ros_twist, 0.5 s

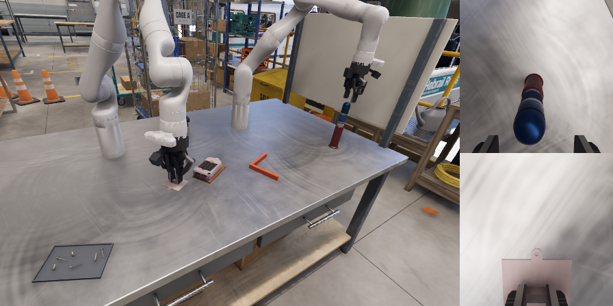R 480 -198 111, 3 -5 -100, -81 -58 0, 17. L 472 634 264, 0 0 -100, 87 -50 0, 63. Camera 1053 -381 554, -71 47 -52, 52 85 6

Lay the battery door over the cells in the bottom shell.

right_twist: {linear: {x: -0.115, y: 0.193, z: 0.004}, angular: {x: -0.10, y: -0.07, z: -0.08}}
right_gripper: {position: 0.009}
left_twist: {linear: {x: 0.000, y: 0.000, z: 0.000}, angular: {x: 0.00, y: 0.00, z: 0.00}}
left_gripper: {position: 0.063}
